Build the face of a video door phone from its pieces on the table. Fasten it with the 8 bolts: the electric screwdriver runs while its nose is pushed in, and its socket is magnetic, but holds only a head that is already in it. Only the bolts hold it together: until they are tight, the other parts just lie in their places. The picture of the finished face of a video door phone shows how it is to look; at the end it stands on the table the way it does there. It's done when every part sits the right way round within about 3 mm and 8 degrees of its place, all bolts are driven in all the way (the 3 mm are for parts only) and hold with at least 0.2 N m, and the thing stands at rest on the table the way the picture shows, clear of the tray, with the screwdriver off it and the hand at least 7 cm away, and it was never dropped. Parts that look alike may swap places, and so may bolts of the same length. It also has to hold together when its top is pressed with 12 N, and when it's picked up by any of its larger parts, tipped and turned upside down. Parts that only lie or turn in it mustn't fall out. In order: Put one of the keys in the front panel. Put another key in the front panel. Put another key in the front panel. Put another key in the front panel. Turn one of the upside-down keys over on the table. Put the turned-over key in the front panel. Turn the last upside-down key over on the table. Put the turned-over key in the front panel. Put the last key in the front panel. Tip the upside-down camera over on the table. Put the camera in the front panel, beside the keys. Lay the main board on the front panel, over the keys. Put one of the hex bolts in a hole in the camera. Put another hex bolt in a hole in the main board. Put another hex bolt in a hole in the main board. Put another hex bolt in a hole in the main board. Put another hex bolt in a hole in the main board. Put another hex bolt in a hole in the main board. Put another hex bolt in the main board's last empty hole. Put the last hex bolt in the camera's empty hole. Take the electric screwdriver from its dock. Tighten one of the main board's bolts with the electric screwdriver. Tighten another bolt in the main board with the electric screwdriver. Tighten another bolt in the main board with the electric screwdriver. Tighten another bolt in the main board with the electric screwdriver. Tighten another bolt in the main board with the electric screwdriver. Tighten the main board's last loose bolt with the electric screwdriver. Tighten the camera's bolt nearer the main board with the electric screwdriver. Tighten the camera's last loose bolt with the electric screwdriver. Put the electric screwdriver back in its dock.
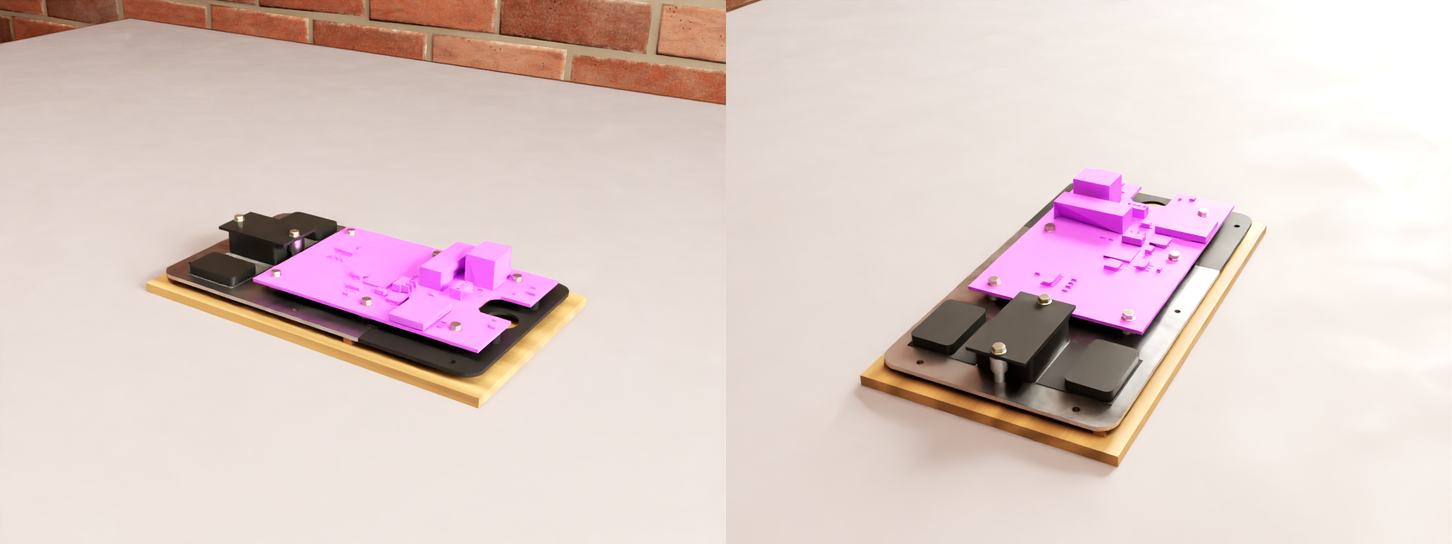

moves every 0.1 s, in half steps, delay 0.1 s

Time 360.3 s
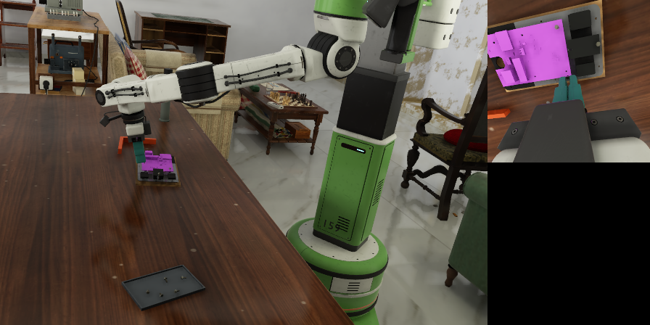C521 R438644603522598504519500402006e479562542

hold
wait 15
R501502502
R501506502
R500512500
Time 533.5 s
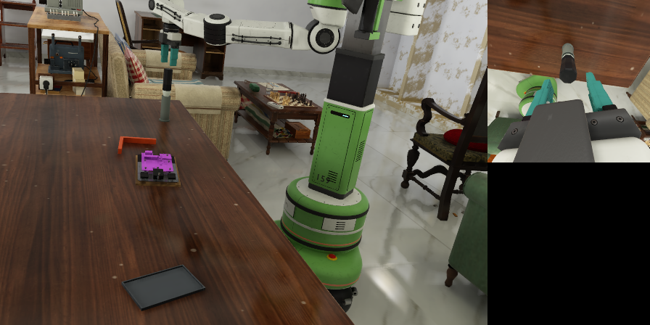C521 R435595756500600501440499580060e483545690

R501528497500526500500
R499538498500518500500e501512497
R499548498500512500500
R501554497500508500500
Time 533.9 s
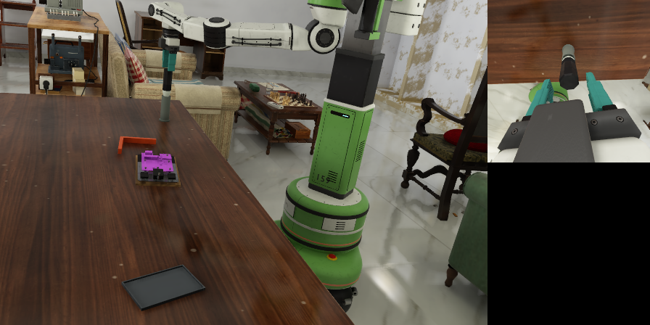C521 R435601756500600501456499590060e483548690

R502556499
R501552502
R501546502
R500536500
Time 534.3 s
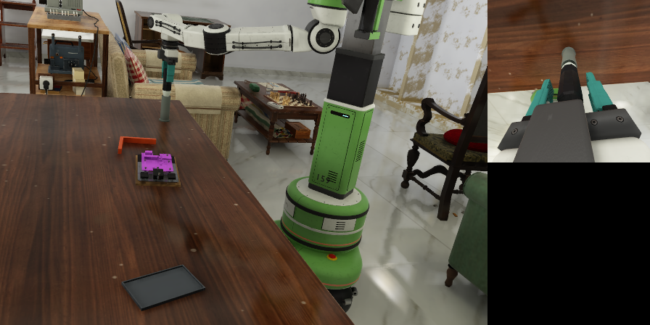C521 R435612756500600501459500591060e484554690

R500524500
R500514500
R500508500
hold
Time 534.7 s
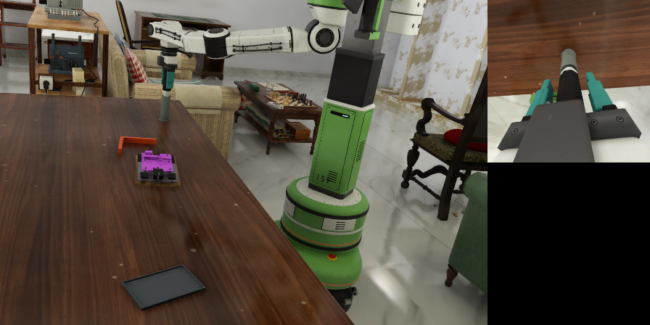C521 R435618756500600501459500591060e485557691

hold
R500498500500500500460
R500498500500500500460
R500500500500500500460
hold
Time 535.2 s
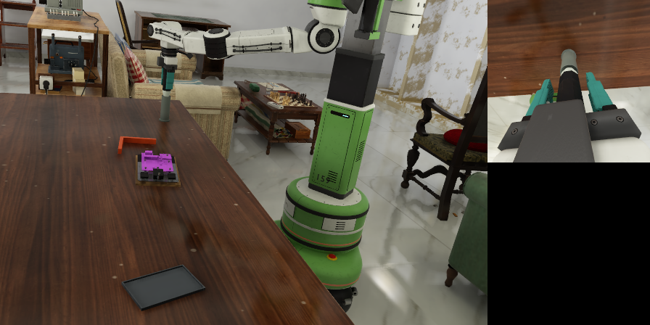C521 R435619756500600501459500591060e485557691

R500500500500500500460
R500498500500500500460
R500498500500500500463
hold
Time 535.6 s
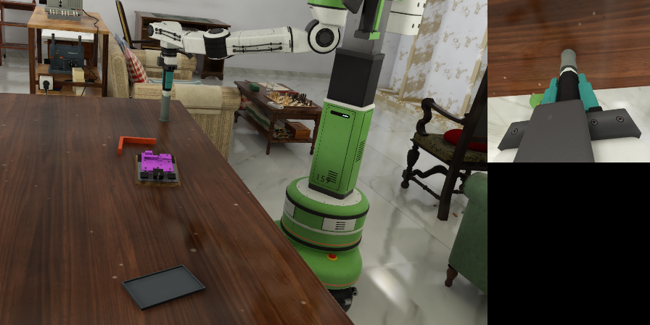C521 R435619756500600501459499591034e485557691

hold
hold
hold
R499500498498500501500
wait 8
R499496498
R499492498
R499480498
R500466500
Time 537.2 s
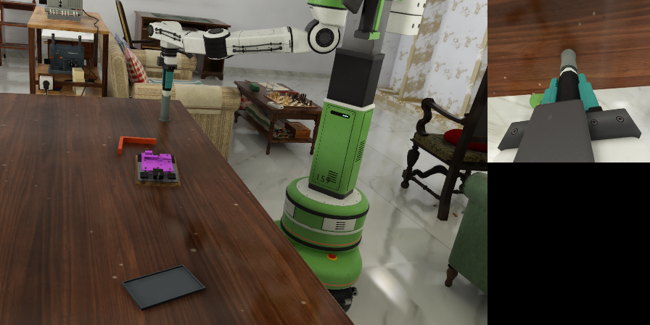C521 R435618756500600501459500591034e485557691

R501446502e494468496
R501432502
R500420500
R503416501
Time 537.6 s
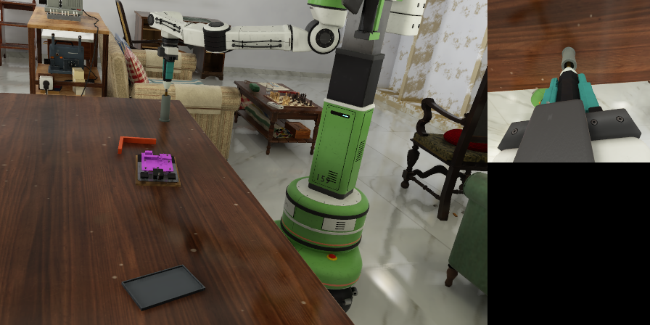C521 R434607756500600500459500591034e484551690

R503420501
R500430500
R498448501
R500464500e499476503
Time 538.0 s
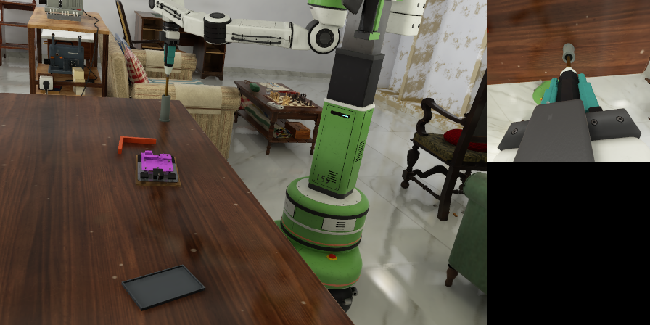C521 R435591756500600500459500591034e483544690

R501480502
hold
hold
hold
hold
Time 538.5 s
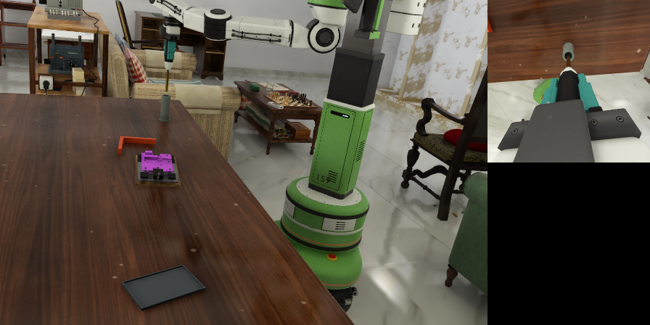C521 R434588756500600500459500591034e483540691

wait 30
B502502500
B507511500
R501496497 B515523500
B519529500
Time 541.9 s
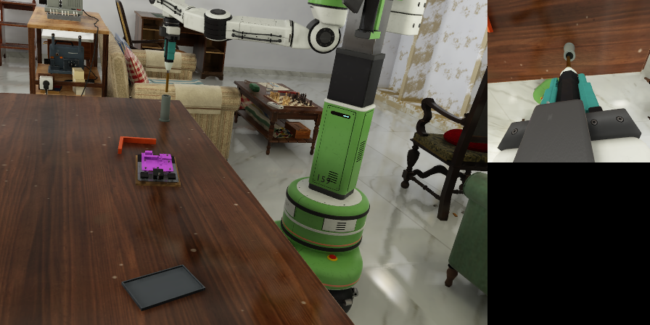C521 R435588754500600500459500591034e484540688

B517526500
B510516500
hold
hold
